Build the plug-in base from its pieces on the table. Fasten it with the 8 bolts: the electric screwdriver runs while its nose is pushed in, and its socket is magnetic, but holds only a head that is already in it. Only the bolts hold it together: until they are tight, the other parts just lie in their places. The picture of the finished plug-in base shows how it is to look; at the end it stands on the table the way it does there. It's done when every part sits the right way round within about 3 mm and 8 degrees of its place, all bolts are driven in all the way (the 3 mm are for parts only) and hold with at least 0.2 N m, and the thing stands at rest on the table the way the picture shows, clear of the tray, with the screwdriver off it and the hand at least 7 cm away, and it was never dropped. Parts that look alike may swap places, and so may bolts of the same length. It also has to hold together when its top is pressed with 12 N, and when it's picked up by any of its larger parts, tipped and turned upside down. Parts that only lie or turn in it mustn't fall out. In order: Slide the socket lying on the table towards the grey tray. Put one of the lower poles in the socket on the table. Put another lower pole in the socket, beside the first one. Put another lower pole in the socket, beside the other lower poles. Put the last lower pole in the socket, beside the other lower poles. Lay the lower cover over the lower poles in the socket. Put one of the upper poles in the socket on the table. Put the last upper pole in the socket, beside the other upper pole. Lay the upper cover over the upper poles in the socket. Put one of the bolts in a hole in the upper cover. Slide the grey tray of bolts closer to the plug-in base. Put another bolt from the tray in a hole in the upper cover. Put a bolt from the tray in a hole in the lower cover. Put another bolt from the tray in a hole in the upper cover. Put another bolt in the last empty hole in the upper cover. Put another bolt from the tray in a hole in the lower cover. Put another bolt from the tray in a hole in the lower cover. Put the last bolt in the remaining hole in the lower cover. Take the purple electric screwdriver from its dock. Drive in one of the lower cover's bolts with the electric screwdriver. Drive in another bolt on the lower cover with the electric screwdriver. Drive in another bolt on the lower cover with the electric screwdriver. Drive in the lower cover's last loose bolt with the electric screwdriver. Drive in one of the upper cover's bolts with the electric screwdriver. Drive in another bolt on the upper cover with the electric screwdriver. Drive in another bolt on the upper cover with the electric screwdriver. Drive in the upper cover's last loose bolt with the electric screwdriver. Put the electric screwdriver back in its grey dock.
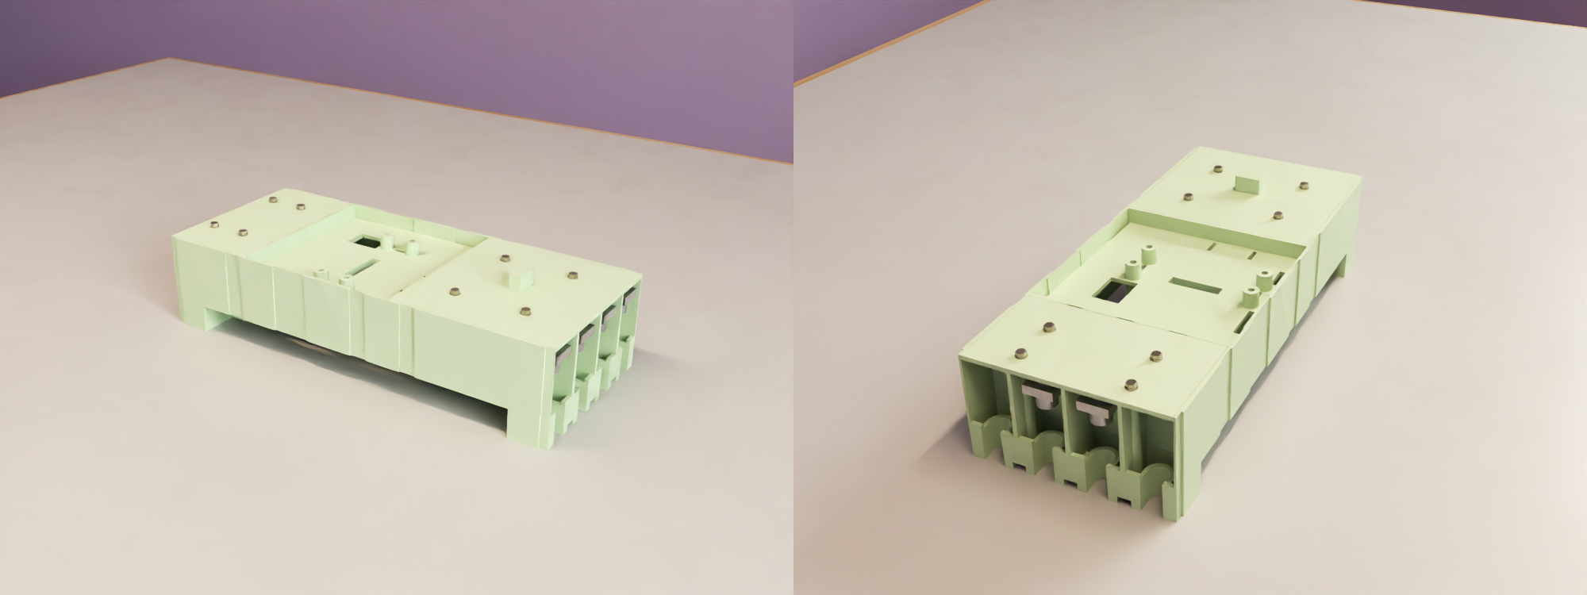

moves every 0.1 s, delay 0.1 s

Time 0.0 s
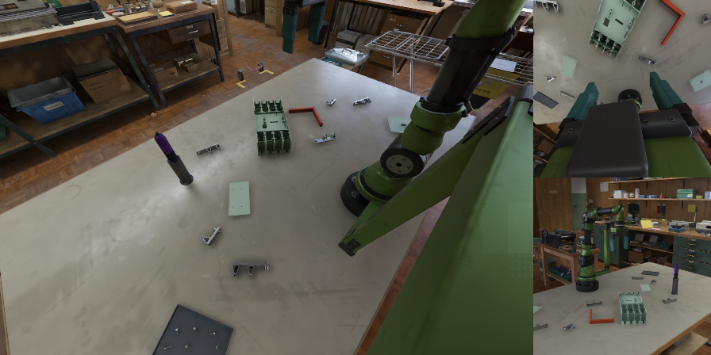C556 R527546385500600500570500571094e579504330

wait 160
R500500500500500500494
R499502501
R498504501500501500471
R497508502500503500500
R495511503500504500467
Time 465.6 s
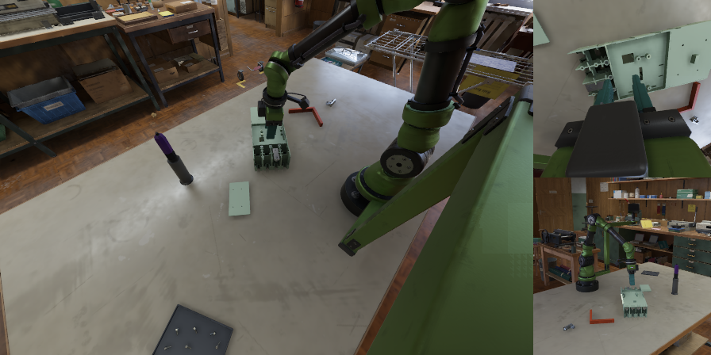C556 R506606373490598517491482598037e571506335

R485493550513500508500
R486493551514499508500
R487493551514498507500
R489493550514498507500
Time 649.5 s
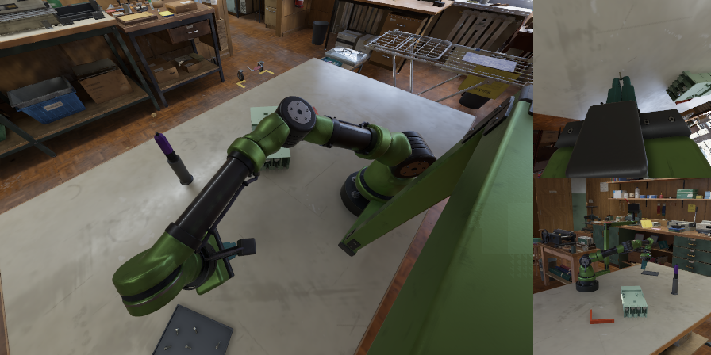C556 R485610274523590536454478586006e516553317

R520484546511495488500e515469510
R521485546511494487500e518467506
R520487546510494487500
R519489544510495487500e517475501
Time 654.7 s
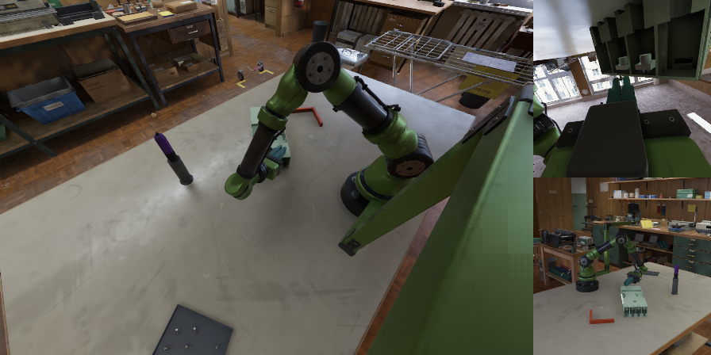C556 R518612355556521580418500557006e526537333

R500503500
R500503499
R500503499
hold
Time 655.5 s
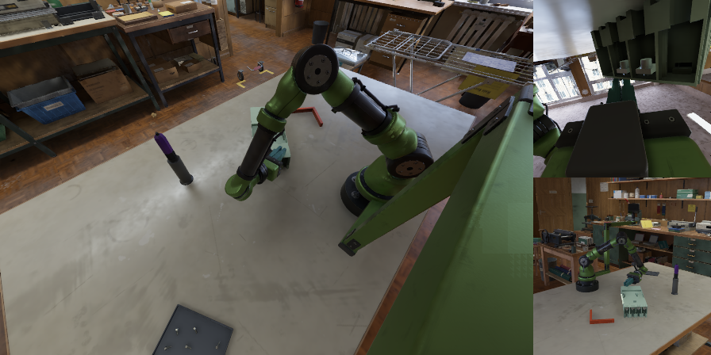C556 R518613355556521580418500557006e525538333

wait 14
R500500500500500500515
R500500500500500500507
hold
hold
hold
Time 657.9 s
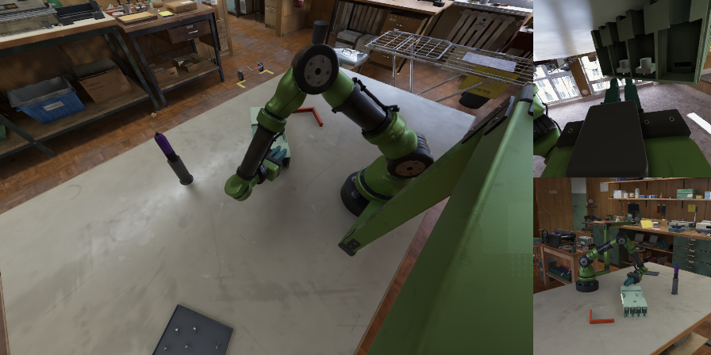C556 R518612355556521580418500557013e525538333

R496489495
R496488495
R498490497
R499494498
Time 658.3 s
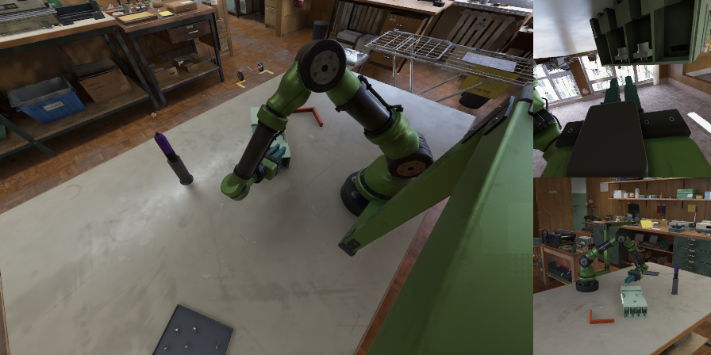C556 R517608353556521580418500557013e527535330

hold
R500499500
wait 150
R500500499500500501507
R499499498
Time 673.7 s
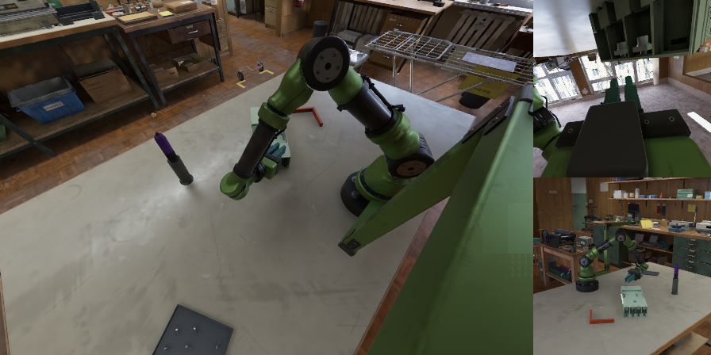C556 R517607352556521580418500557013e527534329

R498497495499502502530
R496495491497504503500
R494493486496506505531
R492492480495508507500
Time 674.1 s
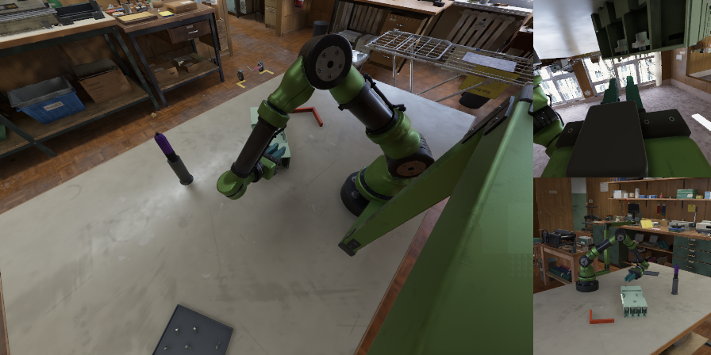C556 R516605350558525578420498560024e528533329

R491492476494510508500
R490493473494512509500
R490494471494514510500
R491494470495514510500e500499493
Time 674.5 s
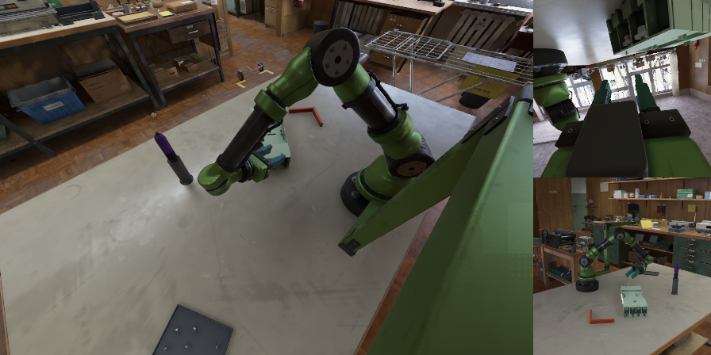C556 R512602340565538566430495571044e529531327

R491495470496514509500e500499489
R491497471497514509500
R491498472498514509500
R490498473499514508500
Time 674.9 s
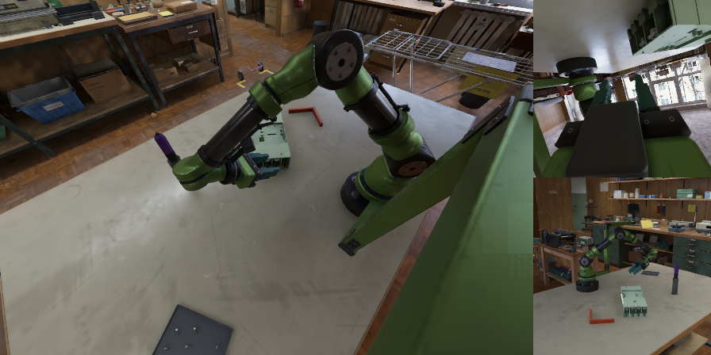C556 R508600327570552549448491585044e529531324

R489498473500514508500
R489500474501515509500
R489501474501515509500
R489501475502514508500
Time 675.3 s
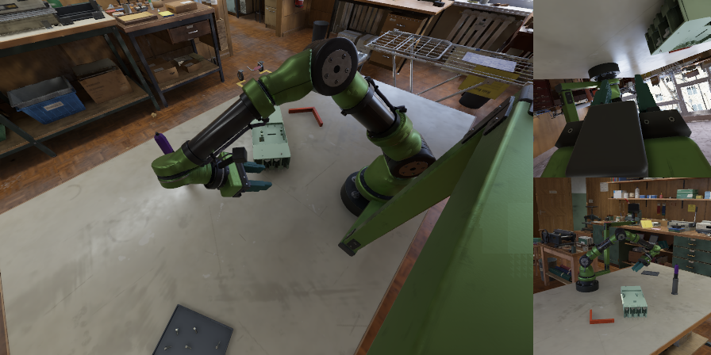C556 R503599315572561533469485594044e527533323

R489501476503514508500
R489503476503515509500
R489503477504515509500
R489503477504515508500
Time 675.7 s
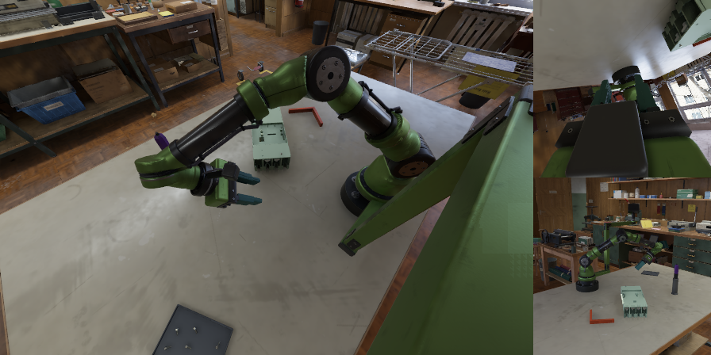C556 R498600304569569520493479598044e526535322

R489504477504514508500
R489504478505514508500
R489504478505515508500
R489505478505515508500
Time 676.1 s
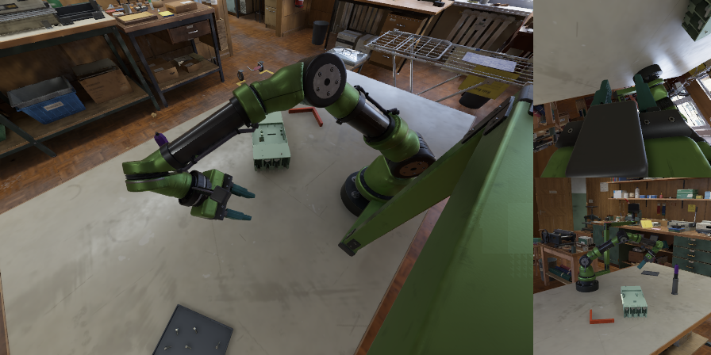C556 R493602294564576510517473595044e524537320

R488505479505515508500
R489505479504515507500
R489505479504516507500
R489505479505516508500
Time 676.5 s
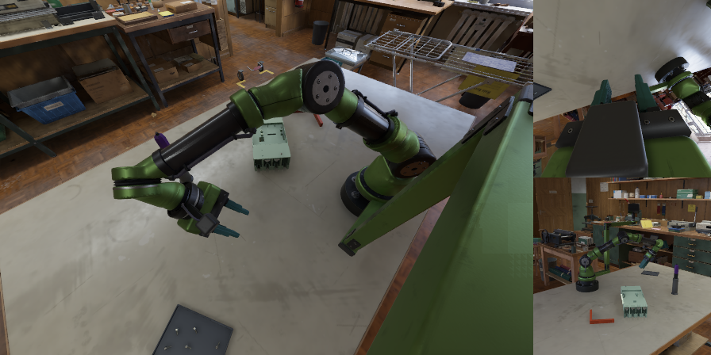C556 R488604284556583502541470586044e523539318

R490505480505515508500
R490506480504515507500
R490506480504516507500
R490506480504516507500e500501497
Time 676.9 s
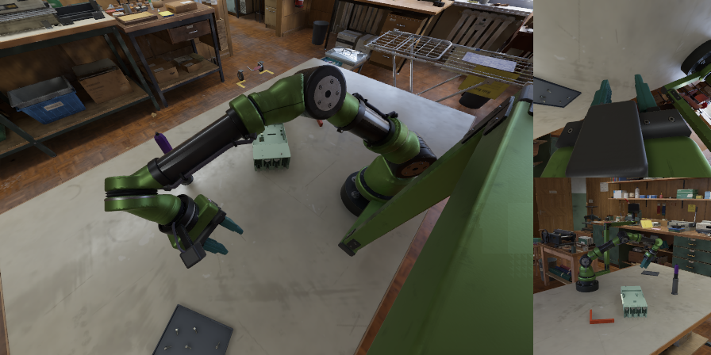C556 R484606275547588496563470571044e523539315

R491506480503516507500
R490507480503516507500
R490507480503516506500
R490508480503516506500
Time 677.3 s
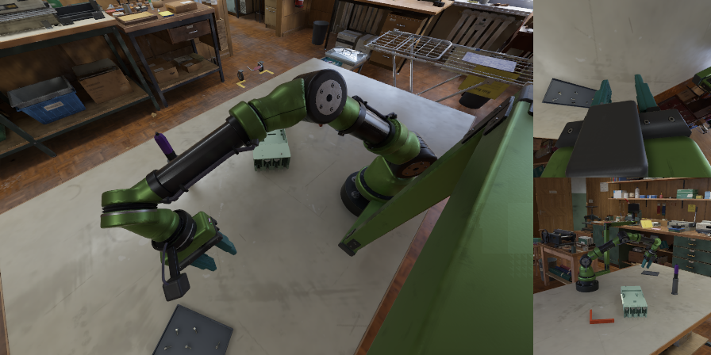C556 R479609266536593491581474552044e523540312

R490508480502517507500
R491508480502517507500e500501496
R492508479501517506500
R491509479501517506500
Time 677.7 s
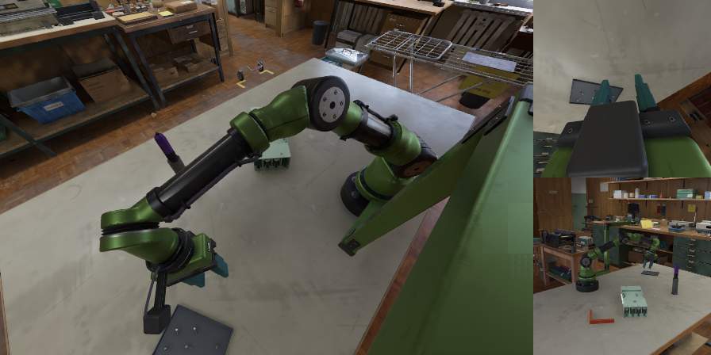C556 R475612257524596487594481529044e523540309

R491508479501517506500
R492508479500517506500
R492508480499516506500
R492508481499516506500
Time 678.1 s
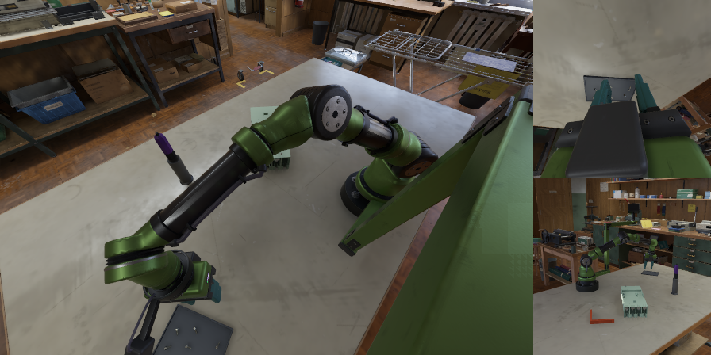C556 R472616248512598484599489504044e524541305

R492509481499516506500e499504494
R493510480499516505500e497507496
R494511481498514504500e496508496
R496514486498511504500e496509498
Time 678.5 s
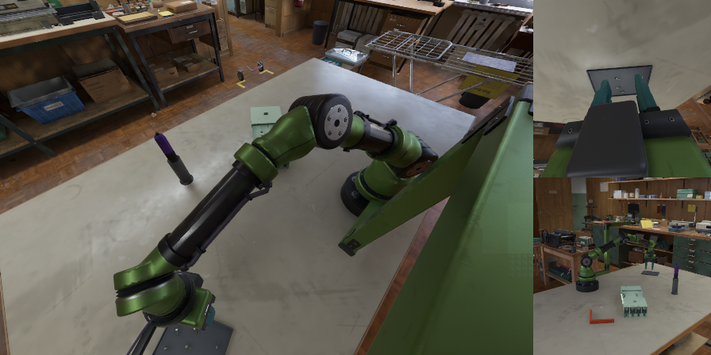C556 R468620239499598481598497480044e523543301

R497515492499507503500
R498513497
R499508499
R499504500
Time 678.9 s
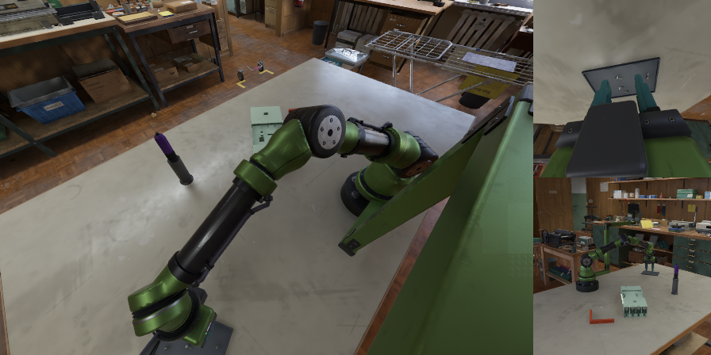C556 R467626235493598480595500469044e522546300

hold
hold
hold
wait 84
R500502500
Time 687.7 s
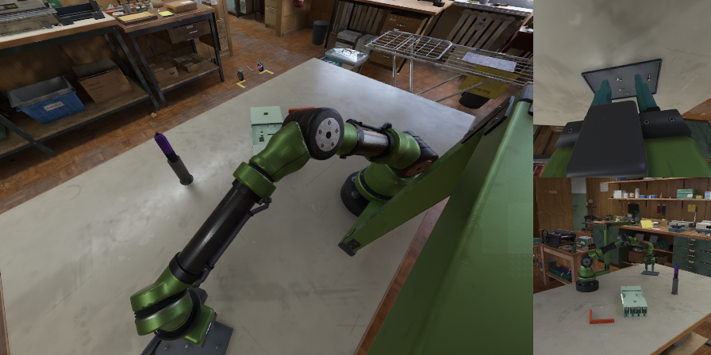C556 R467627235493598480595500469044e522547300

R501504500
R501507500
R500510500e496506502
R500510500
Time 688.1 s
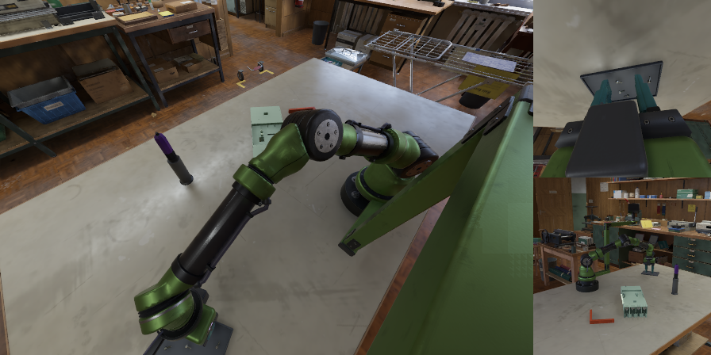C556 R467629235493598480595500469044e522547300

R500508500
R500506501
R500504501
hold
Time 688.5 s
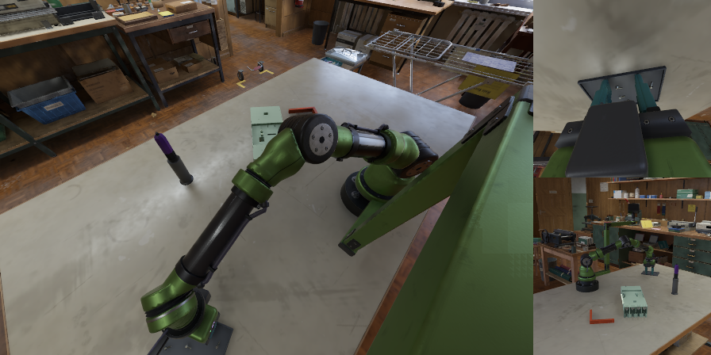C556 R467633235493598480595500469044e520550300

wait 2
R500501501
R501501502
R501501503
R501501505
R502501507
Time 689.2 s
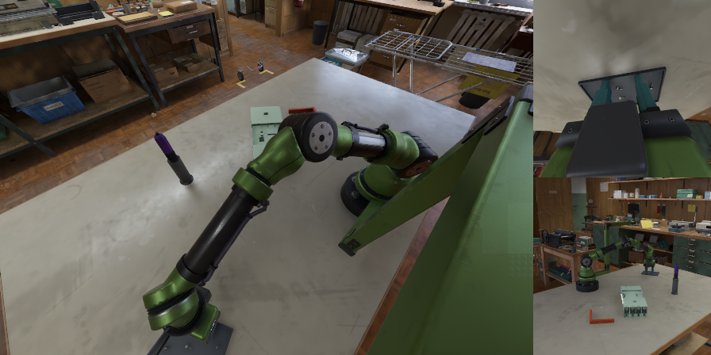C556 R467633236493598479595500469044e520549301

R503502510
R503503511
R503503513
R503504515
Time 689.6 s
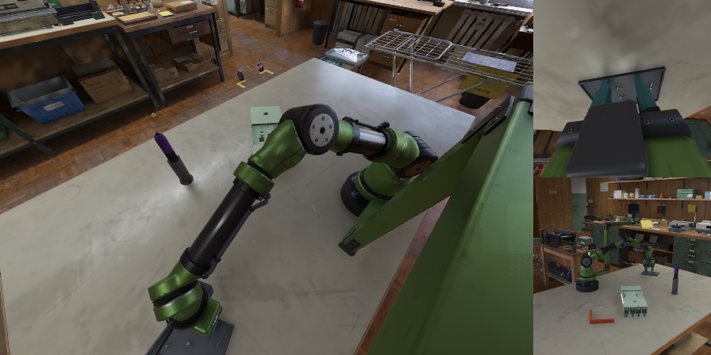C556 R468632237493597478595500469044e521548303

R503504515
R504503514
R504503513502501499500
R503503513
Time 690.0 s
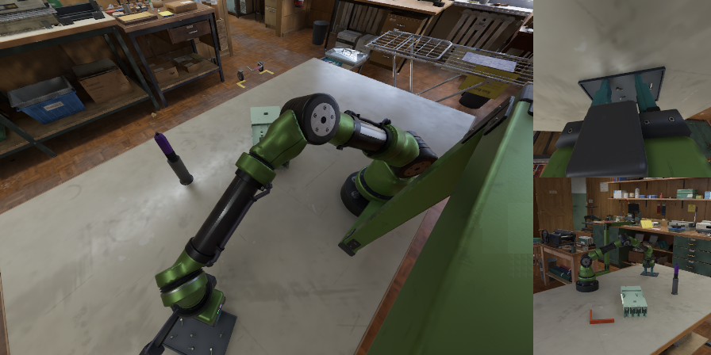C556 R469632242493597478595500469044e521545306

R503503512
R503503512
R504503513
R504502513
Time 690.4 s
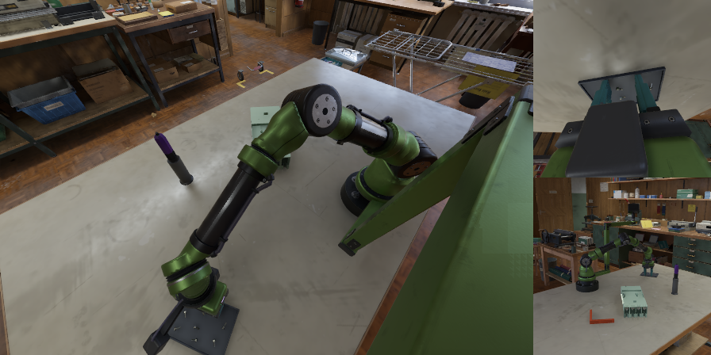C556 R470632245493597479595500469044e522543309

R504502513
R504502512
R504502512
R504502512
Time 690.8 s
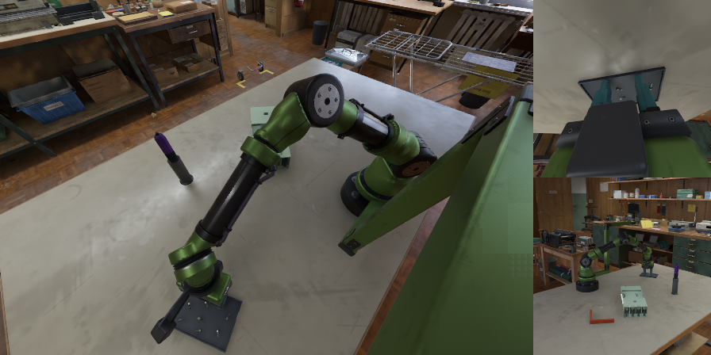C556 R471632249493597479595500469044e522541312

R504502513
R504502512
R504503512
R504503513
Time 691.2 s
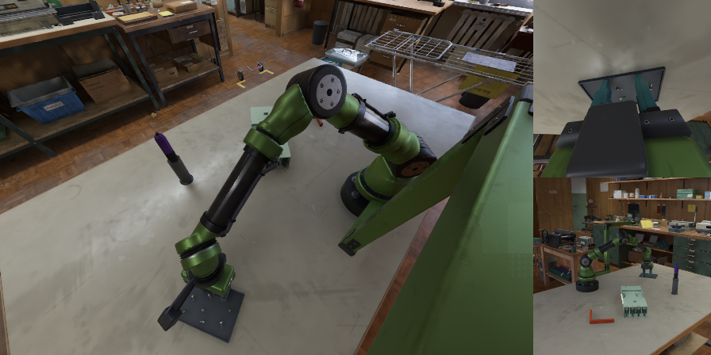C556 R473632253493597479595500469044e523539314

R504503513
R504503513e500499509
R504503513
R503503513
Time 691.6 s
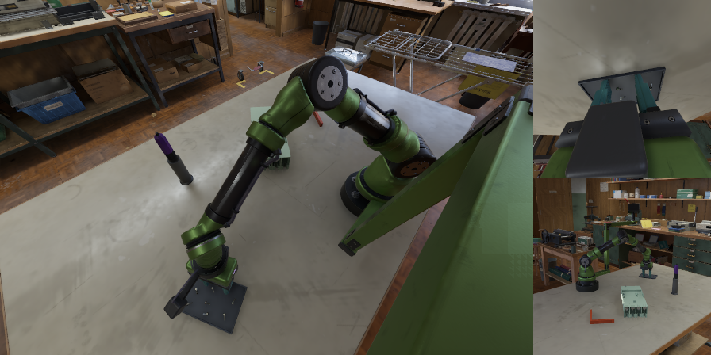C556 R474632257493597479595501469044e524538318

R504503512
R504503513
R504503513
R504503513
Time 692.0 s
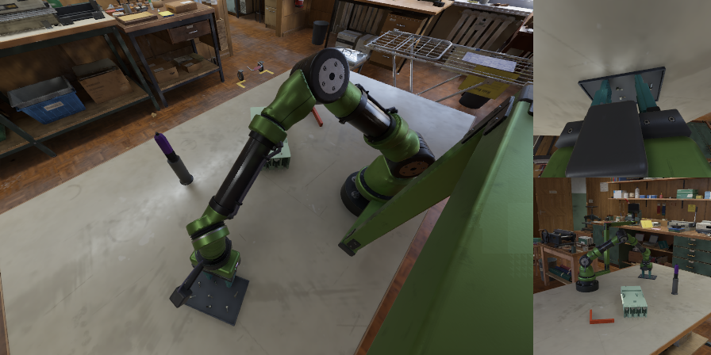C556 R475632260493597479595501469044e525536320

R504503513
R504503513
R504503513
R505503513
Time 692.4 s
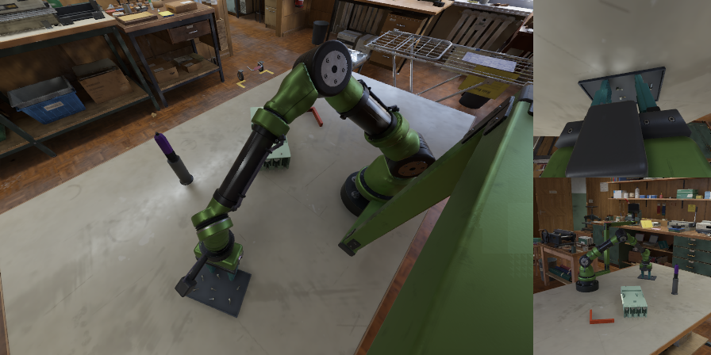C556 R476632264492597479595501469044e526535323

R504503513
R503503513
R503503513
R503503513
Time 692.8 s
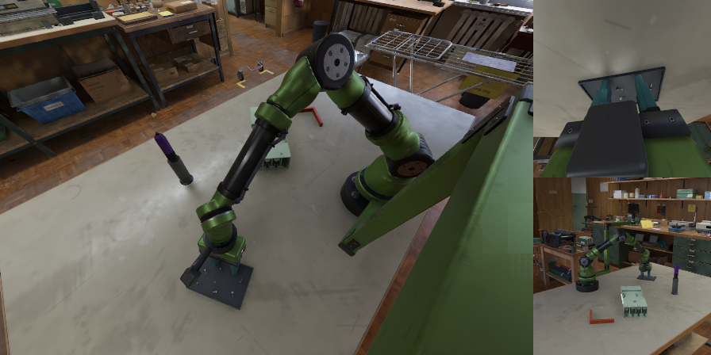C556 R477632267493597479595501469044e527533325

R504503513
R504503513
R504503513
R504503513
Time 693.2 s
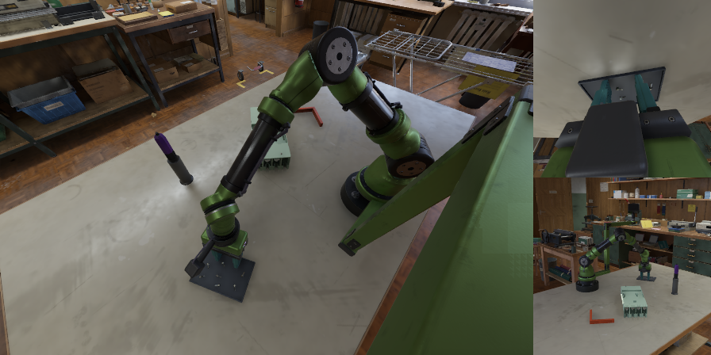C556 R478632271492597479595501469044e529532327

R504503512
R504503510
R503502509
R503502508
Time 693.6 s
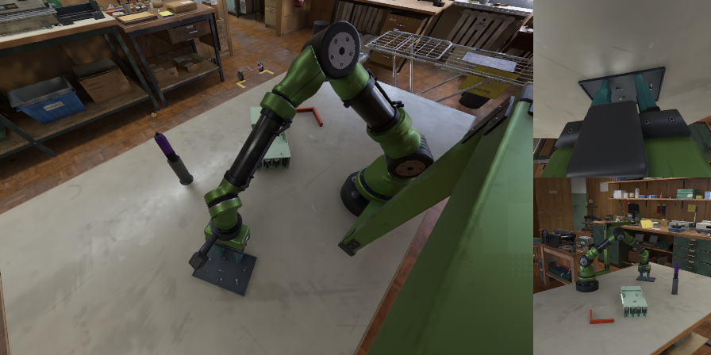C556 R479632274492597479595501469044e530531329

R502502507
R502502506
R502503506
hold
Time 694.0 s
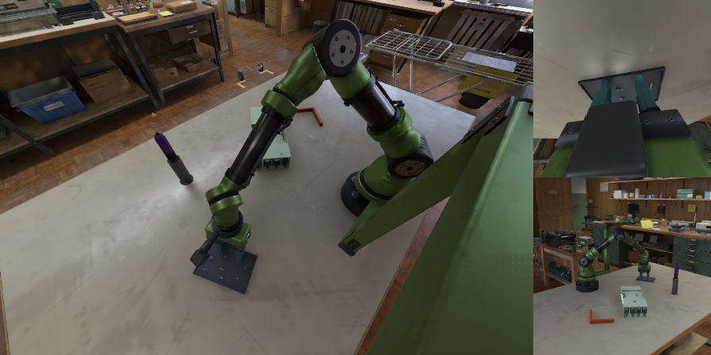C556 R480632275493597479595500469044e530531330

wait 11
R501501505
R501499505502500499503
R501495504502500499503
R501489504501501499475
R501482503e508493506
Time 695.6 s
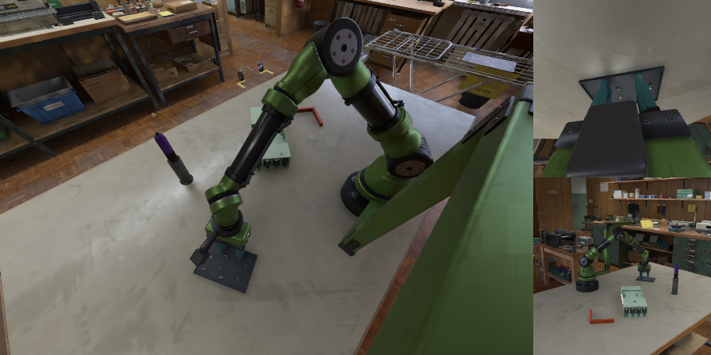C556 R480631276493598480595500469044e531530330

R501480503500500500469
R501484503
R501489502
hold
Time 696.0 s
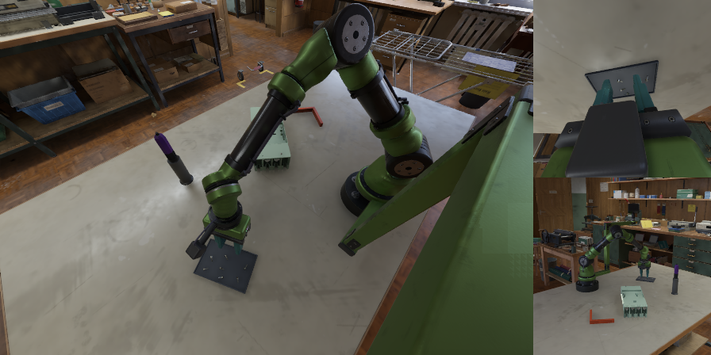C556 R481624277493598480595500468032e534527332

hold
hold
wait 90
R499500497501499500500
R497499493501497500500
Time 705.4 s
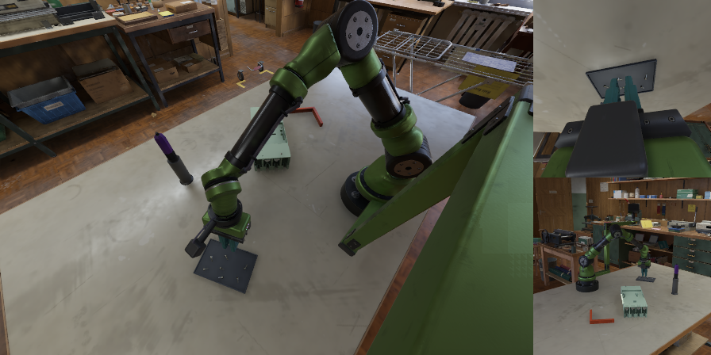C556 R481623277493598480595500468013e535526333

R496499488502493499500
R495499483503489499500
R496499481504487500500
R499500483504486500500
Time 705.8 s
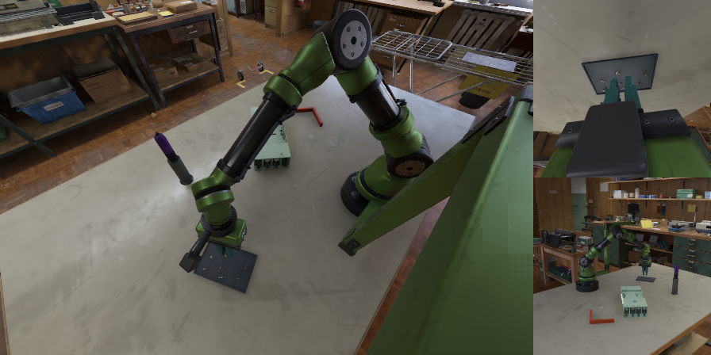C556 R479622272496598482598500478013e532529329

R502500486505485501500
R504500489505484501500
R506499491505484501500
R506499493505484501500
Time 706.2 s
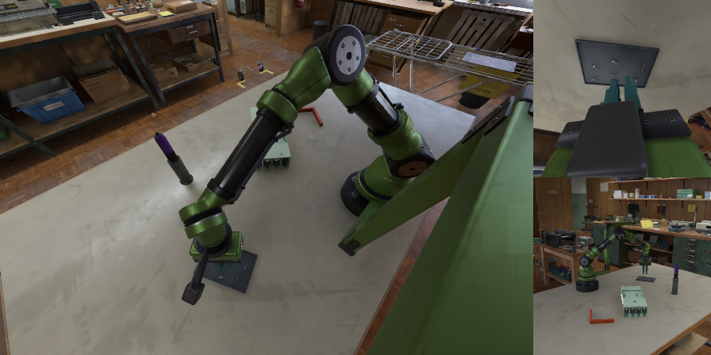C556 R480622266499599489600501501013e529531322

R507500494506485500500
R508502494505486500500e498503492
R507506496504489500500
R506510497503492500500
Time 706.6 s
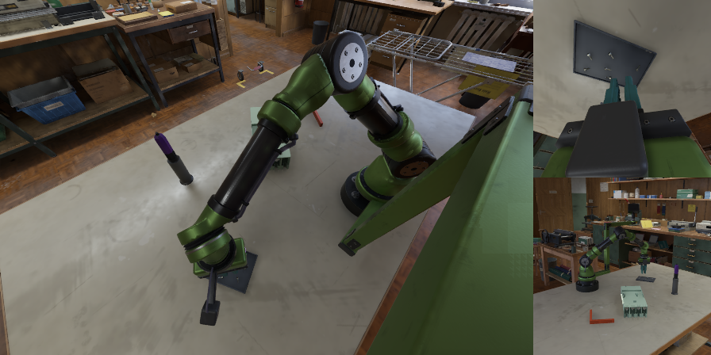C556 R483622263500600497597501524013e529531318

R504512498502496500500
R502510499
R500506500500500500500
R500503501
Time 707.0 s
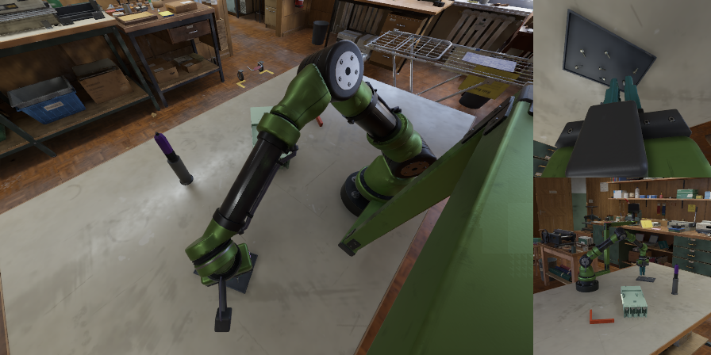C556 R484627262500600500595500531013e528533316

hold
hold
hold
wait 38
R500500500500499500500
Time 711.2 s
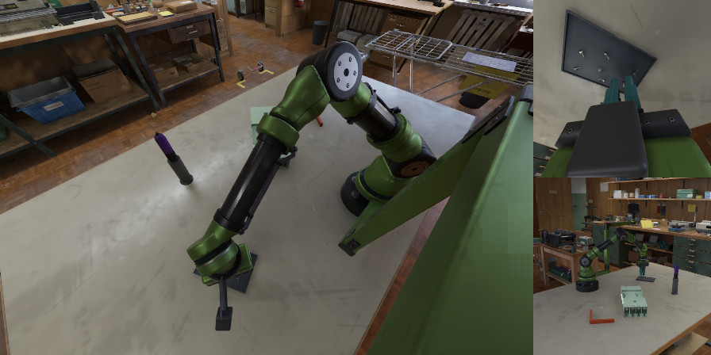C556 R484627262500600500595500531013e527533316

R499502500500497500500
R499504500500496500500
R499506500500494500500
R499508499500493500500
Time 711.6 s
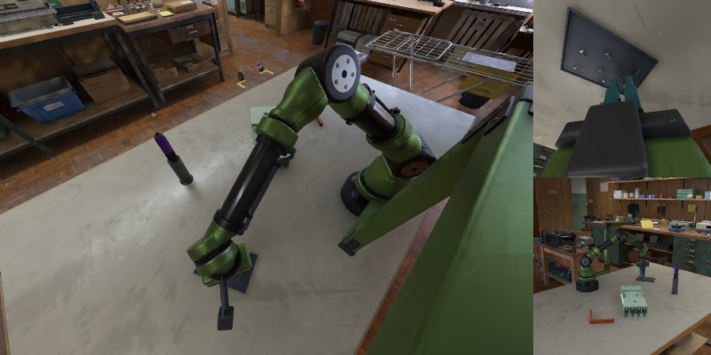C556 R484629262500600500593500536013e527534316

R499509499500495500500
R499509500
R500507500
R500504500
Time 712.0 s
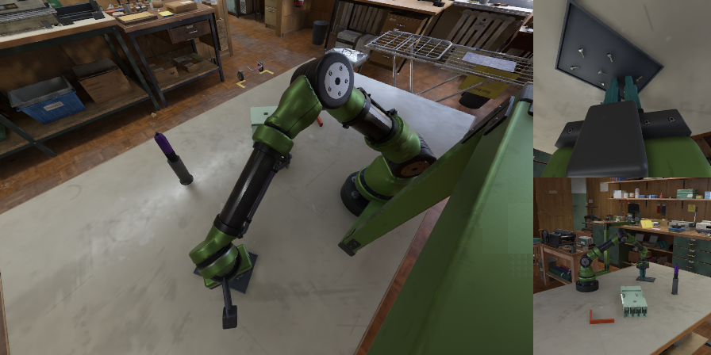C556 R484632262500600500591500541013e525536316

R500502500
hold
hold
R500500500500500500487
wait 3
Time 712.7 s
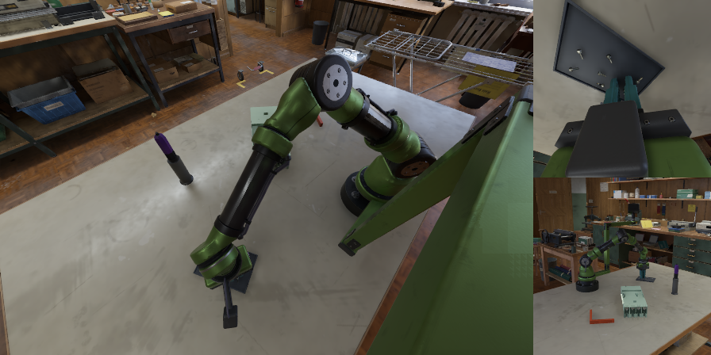C556 R484633262500600500591500541013e525537315

hold
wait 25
R500499500
R501496500
R501491502
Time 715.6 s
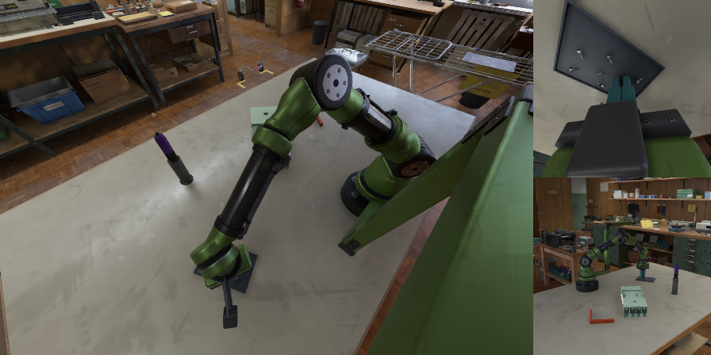C556 R484633262500600500591500541006e525537315

R501487508503501500500
R502485516507502500500
R504487528511503500500e509489502
R505491538514504499500
